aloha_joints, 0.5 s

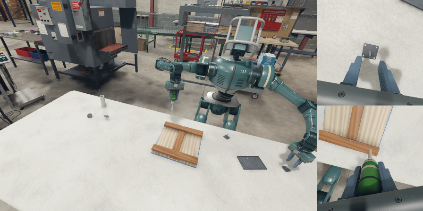R joints 98 71 -81 111 98 -105 11, 400 -340 1058, 0 0 -100, 50 -87 0, 31. L joints 35 64 -41 89 69 -87 -44, 442 434 824, 0 -1 -100, -86 -51 0, 33. Torso joints 394. Base. Camera 1264 -148 1595, -78 -27 -56, -35 94 4
[0.619, 1.111, -0.721, 1.550, 1.208, -1.511, -0.762, 0.30, 1.706, 1.235, -1.411, 1.931, 1.718, -1.827, 0.196, 0.28, 0.394, 0.000, 0.000, 0.000]

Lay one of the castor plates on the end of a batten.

[0.588, 1.055, -0.746, 1.485, 1.160, -1.444, -0.765, 0.17, 1.707, 1.234, -1.410, 1.931, 1.719, -1.828, 0.197, 0.00, 0.394, 0.000, 0.000, 0.000]
